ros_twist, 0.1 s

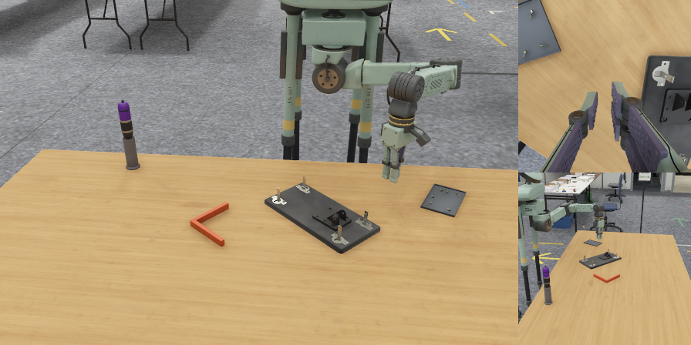R 643 170 129, 0 0 -100, 73 -68 0, 17. Base. Camera 1821 -69 788, -86 -10 -50, -11 99 -1

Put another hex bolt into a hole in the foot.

twist: {linear: {x: 0.000, y: 0.000, z: 0.000}, angular: {x: 0.00, y: 0.00, z: 0.00}}
gripper: {position: 0.017}
cmd_vel: {linear: {x: -0.059, y: 0.104}, angular: {z: 0.00}}
